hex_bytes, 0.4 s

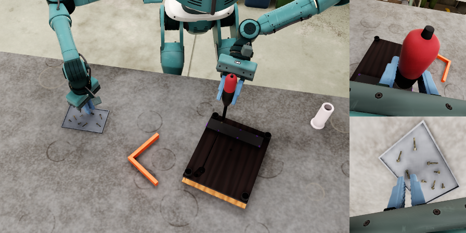R -296 1039 700, 1 100 0, -55 1 -83, 11. L 157 850 608, -30 50 -81, -93 1 36, 34. Base. Camera 1830, 0 84 54, 100 0 0

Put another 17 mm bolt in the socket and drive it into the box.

85381089A800800800E5F800800800800800800E98800800800
